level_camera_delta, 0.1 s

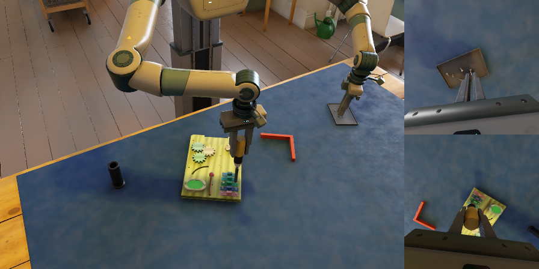R 117 784 734, 0 100 0, -96 0 -28, 34. L 608 941 1120, -8 100 2, -24 0 -97, 8. Base. Camera 1736, 0 69 72, 100 0 0

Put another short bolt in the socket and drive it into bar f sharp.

R500499500500500500466 L499507500499501501501 B500500500
